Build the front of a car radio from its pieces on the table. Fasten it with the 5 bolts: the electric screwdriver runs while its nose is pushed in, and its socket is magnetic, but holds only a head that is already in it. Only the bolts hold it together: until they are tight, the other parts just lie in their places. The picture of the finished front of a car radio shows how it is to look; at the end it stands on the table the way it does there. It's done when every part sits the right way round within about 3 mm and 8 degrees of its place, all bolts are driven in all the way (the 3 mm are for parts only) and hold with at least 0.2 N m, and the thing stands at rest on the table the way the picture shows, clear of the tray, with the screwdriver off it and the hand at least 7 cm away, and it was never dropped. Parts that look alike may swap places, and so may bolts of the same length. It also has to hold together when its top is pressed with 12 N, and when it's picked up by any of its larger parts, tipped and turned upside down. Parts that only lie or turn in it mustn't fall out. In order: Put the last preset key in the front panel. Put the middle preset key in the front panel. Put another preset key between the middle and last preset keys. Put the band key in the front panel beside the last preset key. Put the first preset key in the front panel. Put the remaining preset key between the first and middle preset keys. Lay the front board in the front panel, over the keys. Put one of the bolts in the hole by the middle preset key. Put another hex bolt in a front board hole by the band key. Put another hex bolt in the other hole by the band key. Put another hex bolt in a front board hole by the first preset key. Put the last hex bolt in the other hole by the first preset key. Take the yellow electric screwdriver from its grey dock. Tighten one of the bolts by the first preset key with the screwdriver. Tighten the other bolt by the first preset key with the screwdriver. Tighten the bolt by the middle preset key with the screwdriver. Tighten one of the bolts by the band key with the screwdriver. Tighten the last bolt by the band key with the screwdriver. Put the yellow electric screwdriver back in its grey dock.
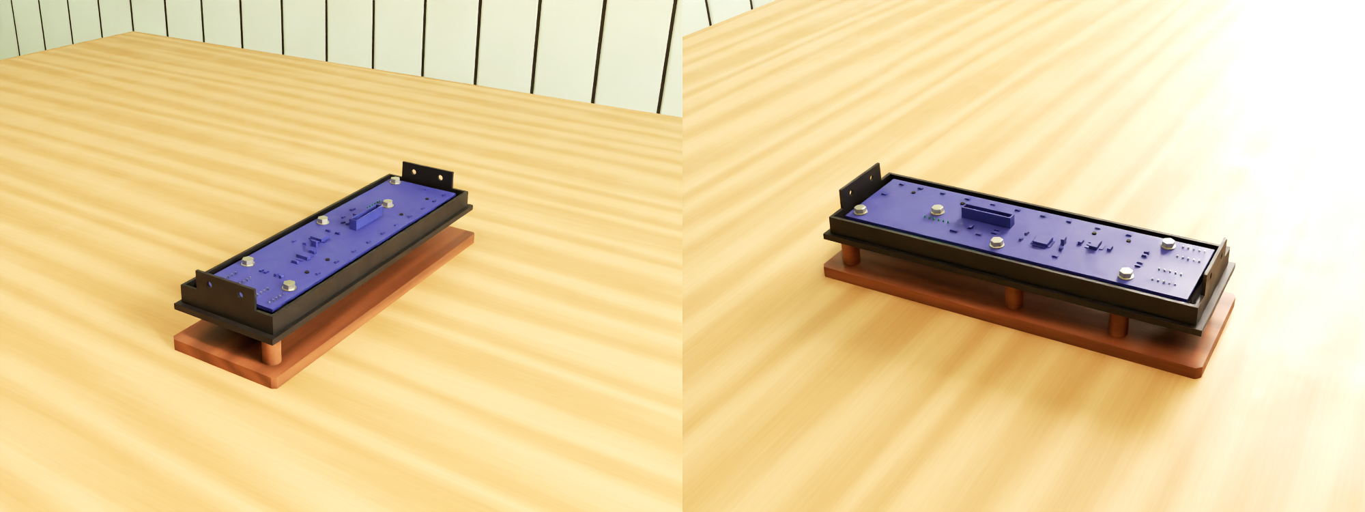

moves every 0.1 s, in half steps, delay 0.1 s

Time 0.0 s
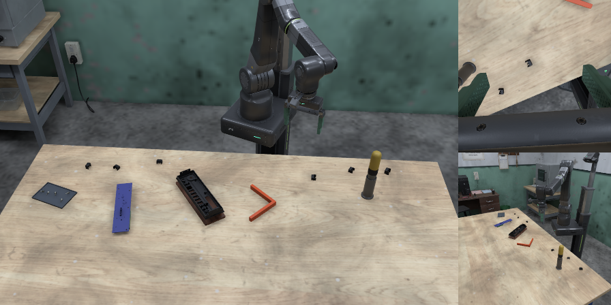C540 R564759595500600501411500547110e541665678

R498498501
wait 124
R500500503500500500497
R502508506500498500500
R506520508500496503488
R518540514502492509500
R528562521502490513500
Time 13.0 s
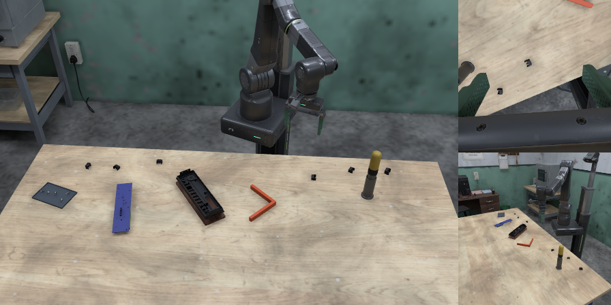C540 R564761596499600501411499545110e541666677

R532578526502486516489
R530586530502484516478
R530592530505484516500
R530594527506484515489
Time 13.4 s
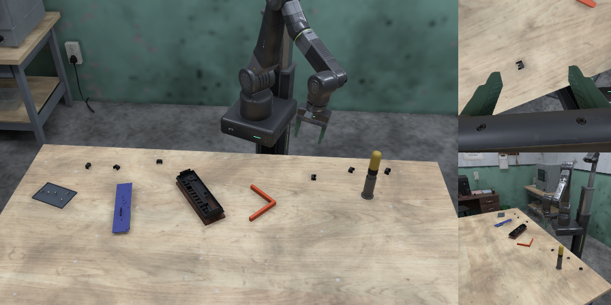C540 R571778601487599502408487536076e549668671

R531594524505482514500
R531592524504482515489
R531594524504484515500
R531596524505484514490
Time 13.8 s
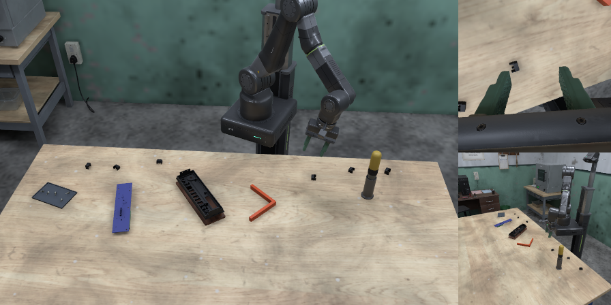C540 R578798607475597504406475523054e563676662

R526592525506484511500
R521588524504486509496
R516570518503488508500
R510546510502492506500
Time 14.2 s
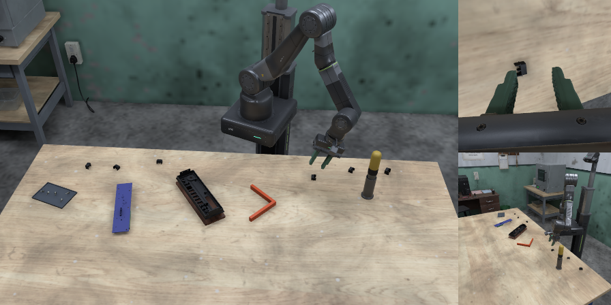C540 R584819612465594504407465511040e580687654

R505520504
R500506503
hold
hold
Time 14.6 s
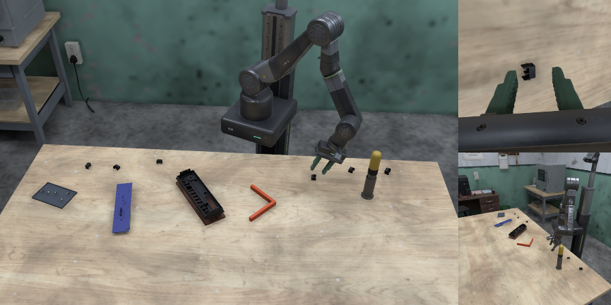C540 R586825613462592504408462508040e585692652

hold
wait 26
R500500500498504501500
R500500500496510501500
R498500501492518503500
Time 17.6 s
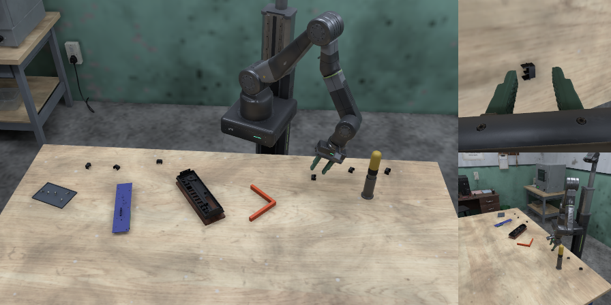C540 R586825613462592504408462509040e585692652

R500502503491524504500
R500502503488530504500
R500502503486534505500
R498502504485534506500
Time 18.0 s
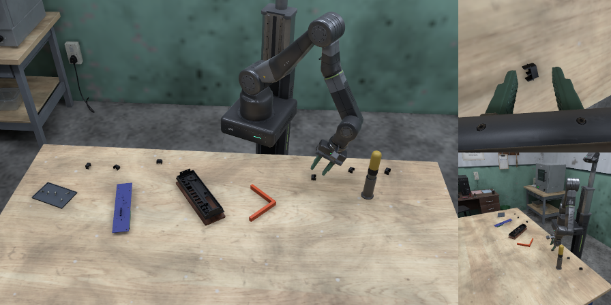C540 R586826613460592504412461527040e586693652

R499504506485534506500
R499504506485534506500
R500504503485534506500
R498504504485534506500
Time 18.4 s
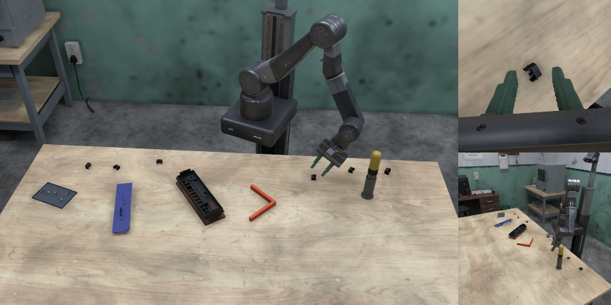C540 R586827614457590505425461554040e588695652

R498504504485534506500
R498504504485534506500
R499504506485534506500
R499504506483532508500
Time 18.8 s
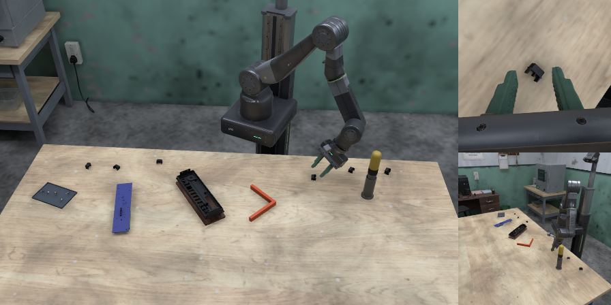C540 R586828615453588506444465575040e590697651

R498504504483532508500
R498504504482532506500
R498504504482532506503
R499504506482532509500
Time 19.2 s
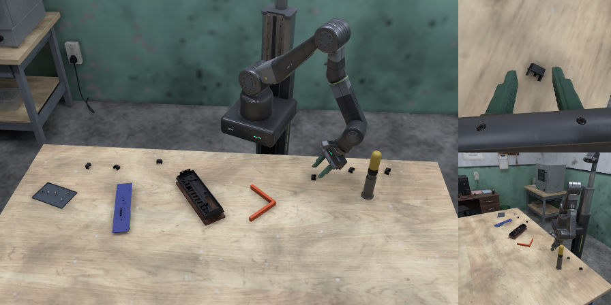C540 R586829616450586507466474590040e592698651

R498504504482532509500
R498504504480532507497
R496506505480532507500
R498506504482530506500
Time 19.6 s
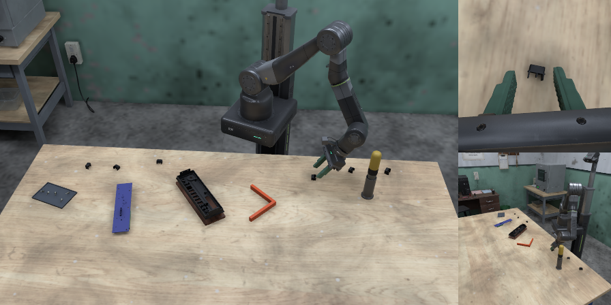C540 R586830616447584507491486599043e594700651

R498504504483526508506
R497502502486520505500
R498502501492512503500
R498500501496506501500
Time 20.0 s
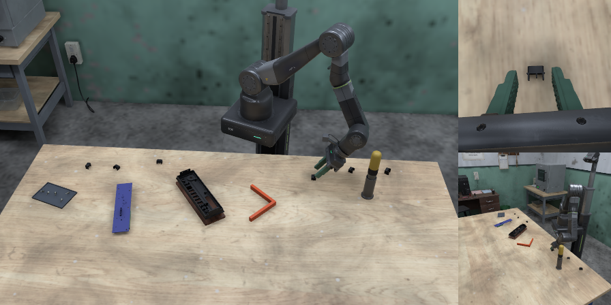C540 R586831617444582508511498599039e595702650

hold
R498498501500500500500
hold
hold
hold
